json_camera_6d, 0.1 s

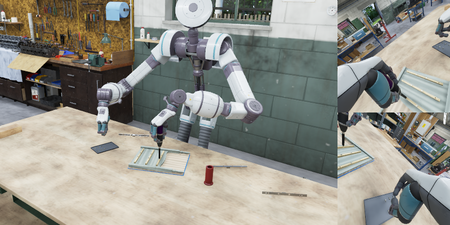R -399 136 1870, -3 94 33, -8 32 -94, 0, tips 24 44 133, 27 73 136, 8 54 93. L -56 141 1678, -3 93 38, 73 -24 64, 23, tips 19 -30 152, 33 -72 154, 6 -74 154. Base. Camera 1608, 3 -94 -33
{"right": {"position": [-0.399, 0.136, 1.870], "rotation": [0.997, 0.051, -0.066, -0.079, 0.323, -0.943], "gripper": 0.000, "thumb": [0.024, 0.044, 0.133], "index": [0.027, 0.073, 0.136], "middle": [0.008, 0.054, 0.093]}, "left": {"position": [-0.056, 0.141, 1.678], "rotation": [-0.686, -0.297, 0.665, 0.727, -0.237, 0.644], "gripper": 0.023, "thumb": [0.019, -0.030, 0.152], "index": [0.033, -0.072, 0.154], "middle": [0.006, -0.074, 0.154]}, "base": [0.000, 0.000, 0.000]}

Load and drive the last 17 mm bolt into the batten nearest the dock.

{"right": {"position": [-0.399, 0.136, 1.869], "rotation": [0.997, 0.051, -0.066, -0.079, 0.323, -0.943], "gripper": 0.000, "thumb": [0.024, 0.044, 0.133], "index": [0.027, 0.072, 0.136], "middle": [0.008, 0.054, 0.093]}, "left": {"position": [-0.056, 0.143, 1.679], "rotation": [-0.686, -0.298, 0.664, 0.727, -0.235, 0.645], "gripper": 0.008, "thumb": [0.022, -0.066, 0.139], "index": [0.030, -0.057, 0.148], "middle": [0.007, -0.054, 0.144]}, "base": [0.000, 0.000, 0.000]}
